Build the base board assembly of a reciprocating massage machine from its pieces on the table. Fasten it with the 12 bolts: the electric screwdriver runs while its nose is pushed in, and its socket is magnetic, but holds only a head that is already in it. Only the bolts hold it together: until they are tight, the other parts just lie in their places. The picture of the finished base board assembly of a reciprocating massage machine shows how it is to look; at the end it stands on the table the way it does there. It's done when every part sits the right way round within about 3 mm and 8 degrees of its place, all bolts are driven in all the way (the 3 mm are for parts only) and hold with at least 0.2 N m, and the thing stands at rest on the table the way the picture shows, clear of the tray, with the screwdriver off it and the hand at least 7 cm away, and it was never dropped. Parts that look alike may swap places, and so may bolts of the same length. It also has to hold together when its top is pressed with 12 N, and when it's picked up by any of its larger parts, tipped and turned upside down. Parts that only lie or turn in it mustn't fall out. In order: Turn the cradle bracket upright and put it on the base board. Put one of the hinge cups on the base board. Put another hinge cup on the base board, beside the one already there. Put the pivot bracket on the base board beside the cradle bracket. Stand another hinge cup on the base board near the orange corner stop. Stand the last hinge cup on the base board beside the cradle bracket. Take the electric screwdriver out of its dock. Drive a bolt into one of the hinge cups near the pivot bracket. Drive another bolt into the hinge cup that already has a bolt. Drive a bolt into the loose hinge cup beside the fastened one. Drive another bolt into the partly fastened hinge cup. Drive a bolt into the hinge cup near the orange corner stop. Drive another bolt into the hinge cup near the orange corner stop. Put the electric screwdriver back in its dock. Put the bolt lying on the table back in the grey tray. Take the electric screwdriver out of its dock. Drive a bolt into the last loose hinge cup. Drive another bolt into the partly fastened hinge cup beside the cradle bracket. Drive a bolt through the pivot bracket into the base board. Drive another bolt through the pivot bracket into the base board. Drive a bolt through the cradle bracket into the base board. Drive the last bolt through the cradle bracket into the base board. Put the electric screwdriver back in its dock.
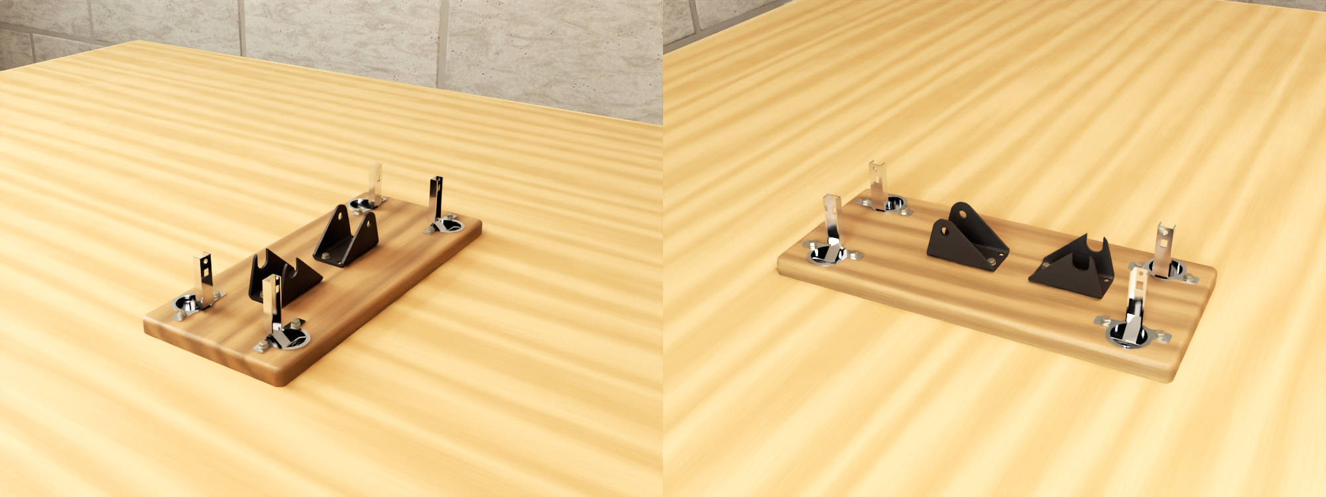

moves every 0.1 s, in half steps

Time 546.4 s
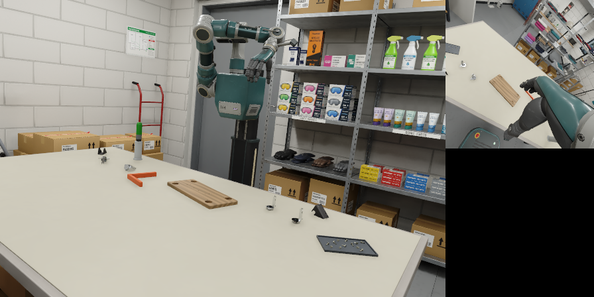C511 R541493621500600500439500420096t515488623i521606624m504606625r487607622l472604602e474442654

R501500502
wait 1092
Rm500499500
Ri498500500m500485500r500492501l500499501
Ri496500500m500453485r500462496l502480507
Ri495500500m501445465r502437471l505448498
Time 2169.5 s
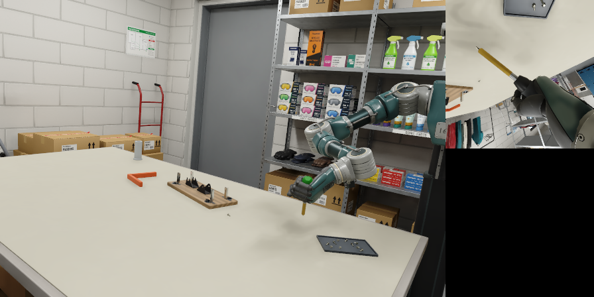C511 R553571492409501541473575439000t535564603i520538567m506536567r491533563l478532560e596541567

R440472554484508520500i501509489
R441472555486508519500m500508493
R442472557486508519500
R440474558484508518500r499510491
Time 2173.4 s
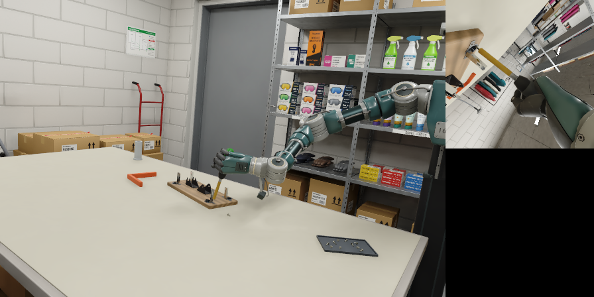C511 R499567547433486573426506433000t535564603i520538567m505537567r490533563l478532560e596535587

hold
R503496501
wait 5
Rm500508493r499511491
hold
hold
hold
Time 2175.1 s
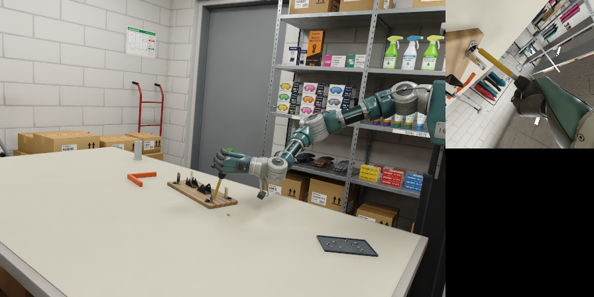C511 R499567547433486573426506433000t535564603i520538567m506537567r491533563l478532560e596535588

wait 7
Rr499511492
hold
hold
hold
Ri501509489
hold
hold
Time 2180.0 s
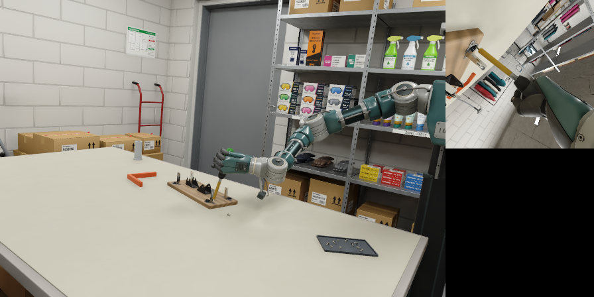C511 R499567547433486573426506433000t535564603i520538567m506537567r491533563l478532560e596535588

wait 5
Rm499508493
hold
Rr498511491
hold
hold
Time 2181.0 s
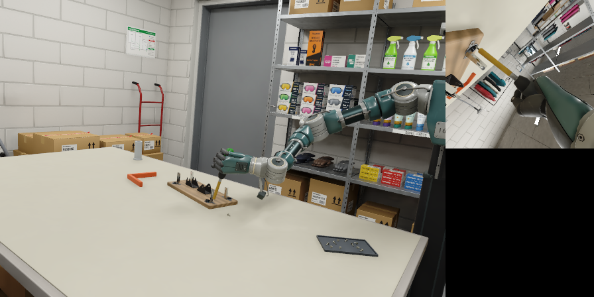C511 R499567547433486573426506433000t535564603i520538567m505537567r490533563l478532560e596535588

Rm500508493
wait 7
Rm500508493r499511492
hold
hold
hold
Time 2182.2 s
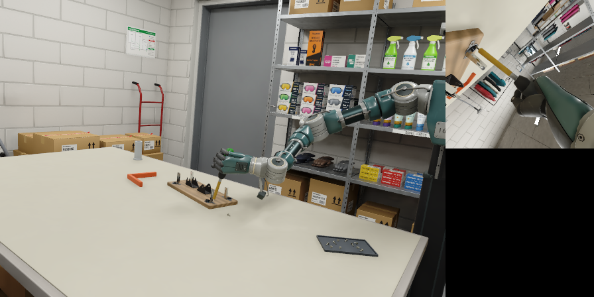C511 R499567547433486573426506433000t535564603i520538567m505537567r491533563l478532560e596535588

R503498501
R504504500
R505506502500500500500r499510491
R505506502
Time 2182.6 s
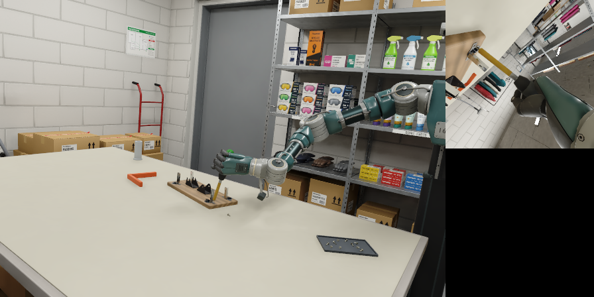C511 R499568547433486573426506433000t535564603i520538567m505537567r491533563l478532560e596536587

R503502501
hold
R504498500
hold
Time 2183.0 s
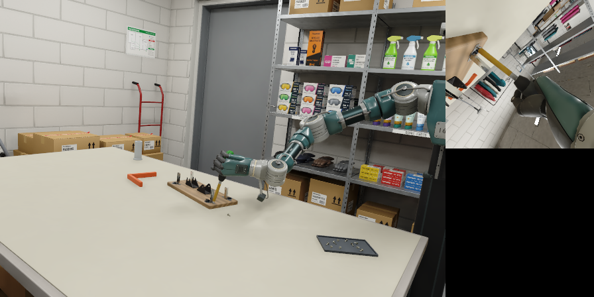C511 R499569548433486573426506434000t535564603i520538567m505537567r491533563l478532560e596536587

hold
R503496501499500498500
R499496503497500497500
R497496503496500495500
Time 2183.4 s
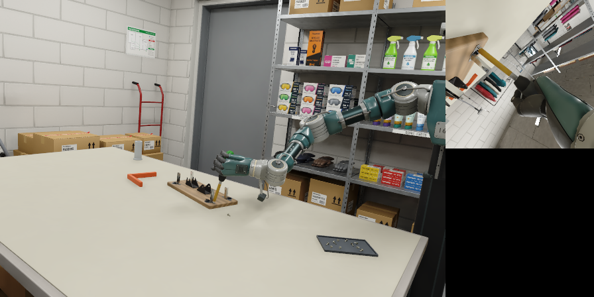C511 R499569548433487573426506433000t535564603i520538567m505537567r491533563l478532560e596536587

R497498503496500495500
R499498503496500495500
R499498503498500494500
R497496503498500494500
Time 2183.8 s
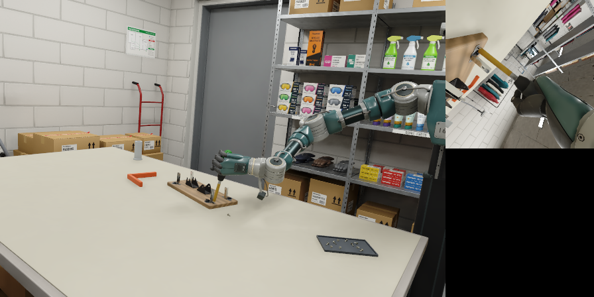C511 R498570548433491574426508433000t535564603i520538567m505537567r491533563l478532560e596535588

R497498503496500495500
R498498505
R500498504497500497500
R499498503496500495500
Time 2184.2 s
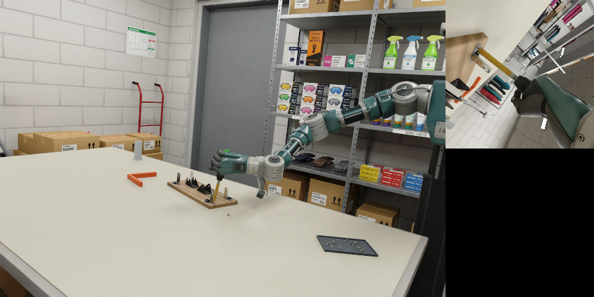C511 R497570549433493574426508433000t535564603i520538567m505537567r491533563l478532560e595535588

R499498503498498494500
R498496505498500494500
R498498505496500495500
R497498503496500495500
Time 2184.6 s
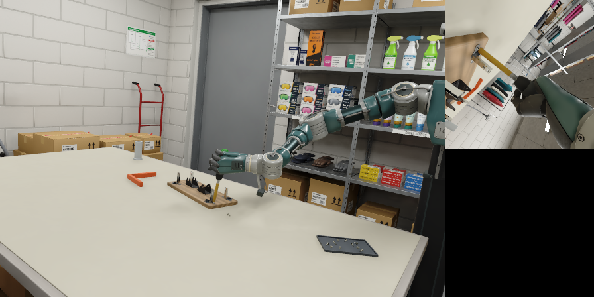C511 R496570550432498574427510433000t535564603i520538567m505537567r491533563l478532560e595534589

R499498503496500495500
R499496503
R497498503497500497500
R497498503496500495500
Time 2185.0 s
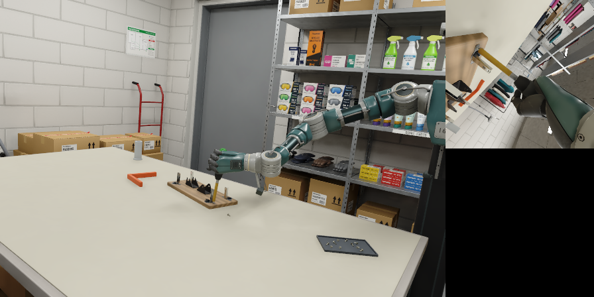C511 R495571551433501574427510433000t535564603i520538567m505537567r491533563l478532560e595534589

R499498503498500494500
R499498503498500494500
R497498503496500495500
R498496505
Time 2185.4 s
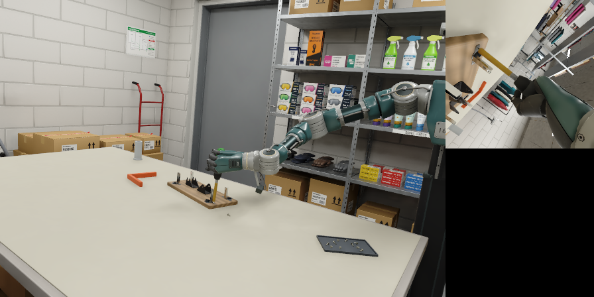C511 R493571551433505574427512433000t535564603i520538567m505537567r491533563l478532560e595533589

R500498504497500497500
R499498503496500495500
R497498503498500494500
R498498505498500496500
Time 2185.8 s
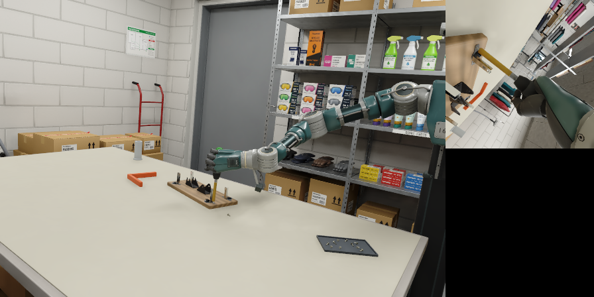C511 R492572552433508574427513432000t535564603i520538567m505537567r491533563l478532560e595532589

R499498503497500497500
hold
hold
R504496500
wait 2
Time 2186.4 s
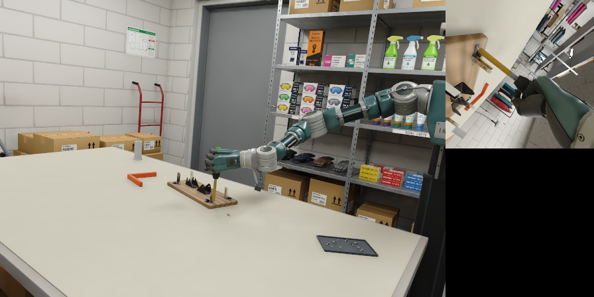C511 R492572552433509574428513432000t535564603i520538567m505537567r491533563l478532560e595532589

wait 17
Ri500509489
hold
hold
hold
hold
hold
hold
Ri501509489
hold
Rl501509489
hold
hold
hold
hold
R503498501
R503500501l500508489
R503502501
R505504502
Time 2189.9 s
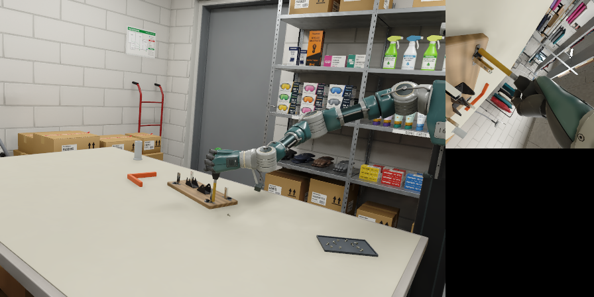C511 R492572552433509574428513432000t535564603i520538567m505537567r491533563l478532560e595532589

R505506502
R503508501
R503508501
R503508501
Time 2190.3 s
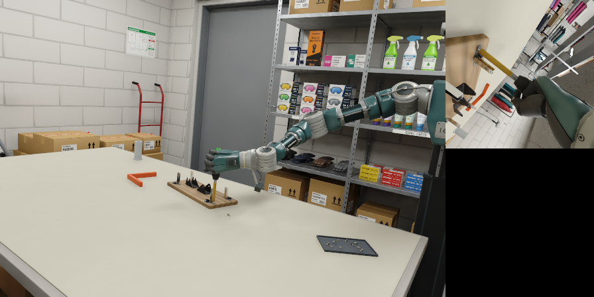C511 R492573553433510574427512432000t535564603i520538567m505537567r491533563l478532560e595533589

R504508500
R504508500
R504508500r499511492
hold
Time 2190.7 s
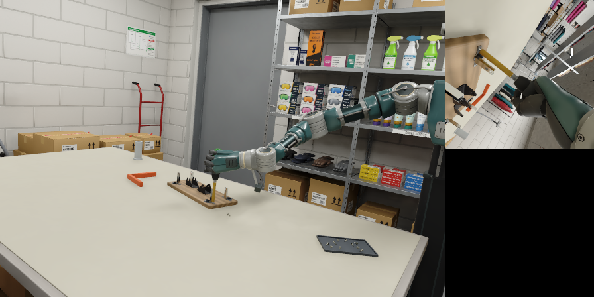C511 R492573553433511574427512432000t535564603i520538567m505537567r491533563l478532560e595533589

hold
Rl500508489
hold
R506508499m501508493
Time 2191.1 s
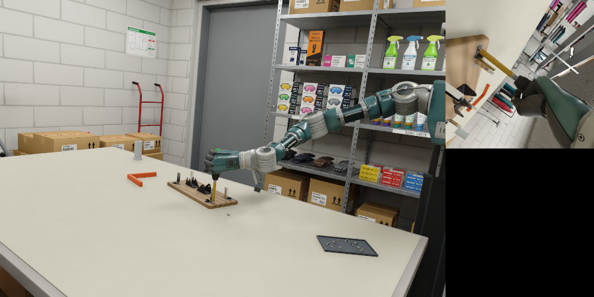C511 R492573553433511574427512432000t535564603i520538567m505537567r491533563l478532560e595533589

hold
hold
R504510498m500508493r499510491
hold
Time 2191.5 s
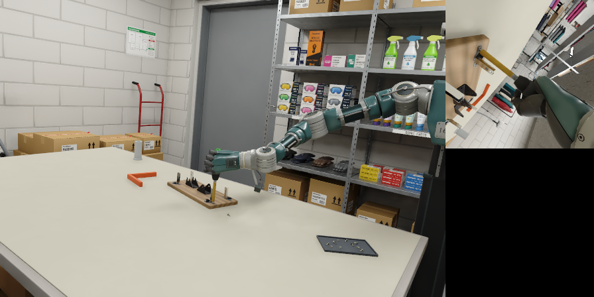C511 R492573553433511574427512432000t535564603i520538567m506537567r491533563l478532560e595533589

hold
R506508499
hold
R506510499m499508493
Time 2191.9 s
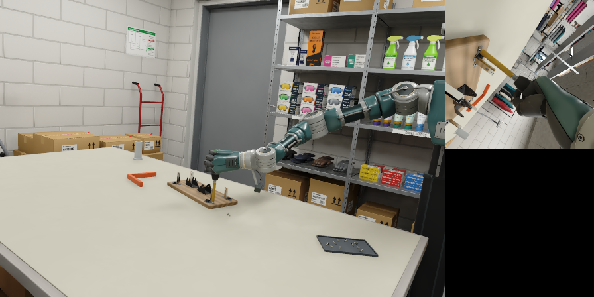C511 R492574553433511574427512432000t535564603i520538567m506537567r491533563l478532560e595533589

hold
Ri501509489
hold
R506512499
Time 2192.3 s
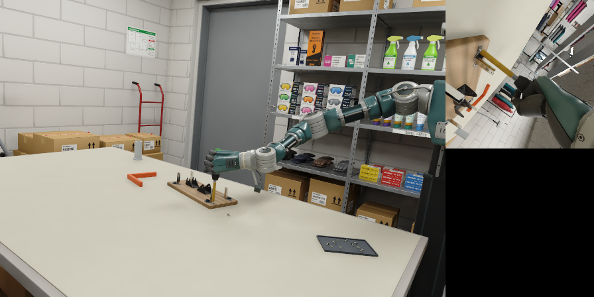C511 R492574553433511574427511432000t535564603i520538567m505537567r491533563l478532560e595533589

hold
hold
hold
hold
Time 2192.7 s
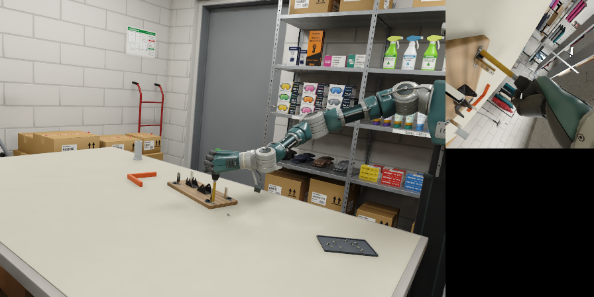C511 R492574553433511574427511432000t535564603i520538567m505537567r491533563l478532560e595533589

hold
Rm500508493
hold
hold
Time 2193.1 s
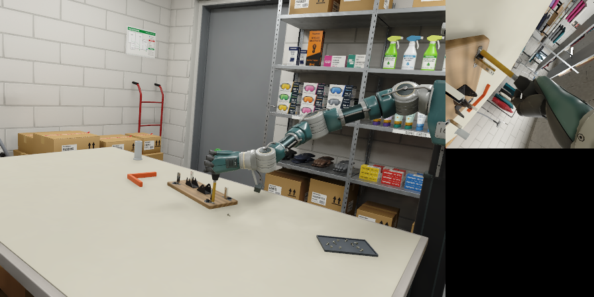C511 R492574553433511574427511432000t535564603i520538567m505537567r491533563l478532560e595533589

hold
hold
hold
hold
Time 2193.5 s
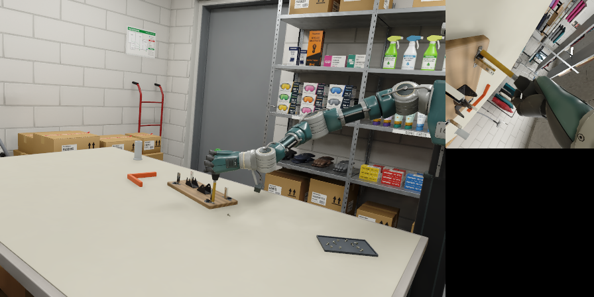C511 R492574553433511574427511432000t535564603i520538567m505537567r491533563l478532560e595533589

R503498501500500500500
hold
hold
hold
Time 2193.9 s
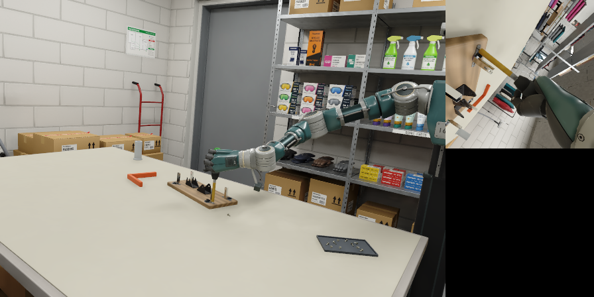C511 R491573553433512574427511432000t535564603i520538567m505536567r491533563l478532560e595533589

hold
Rr498511491
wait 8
Rr499511491
hold
hold
Rm501508493
hold
Rl501509488
Rm500508493
hold
hold
hold
hold
Rm499508493
Rr499511492
hold
Rl500508489
hold
R504502498
R504498498
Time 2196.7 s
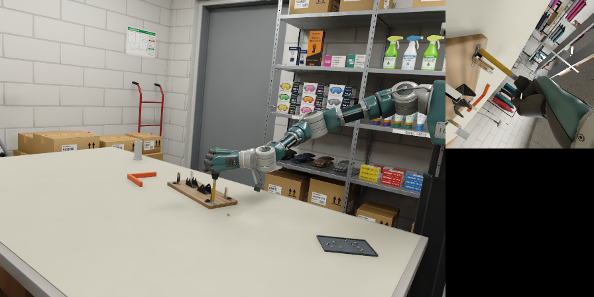C511 R491573553433512574427511432000t535564603i520538567m505536567r491533563l478532560e595533589

R504496500
R504492500
R504492500500500500500r499510491
R504492498
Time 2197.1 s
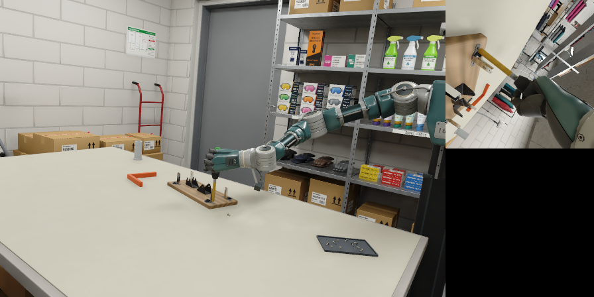C511 R491572553433512574427511432000t535564603i520538567m505536567r491533563l478532560e595532590

Rm500508493
hold
R504498500500500500500
hold
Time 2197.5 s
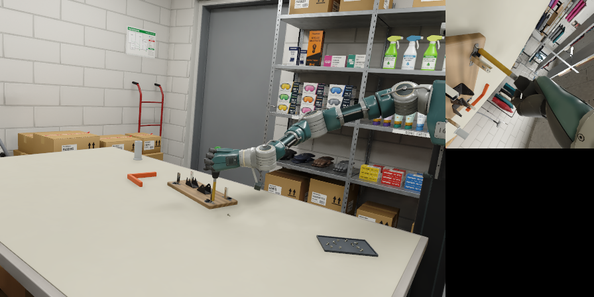C511 R492572552433511574427511432000t535564603i520538567m505536567r491533563l478532560e595532590

hold
hold
hold
hold
hold
hold
hold
hold
hold
hold
hold
Rl500508489
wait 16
R503498503
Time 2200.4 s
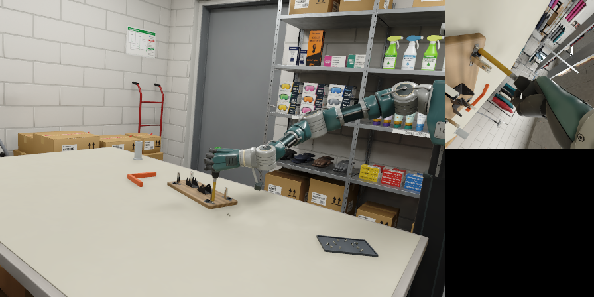C511 R492572552433512574427511432000t535564603i520538567m505536567r491533563l478532560e595532590

R504498505
R504500505
R503498503
R503498503
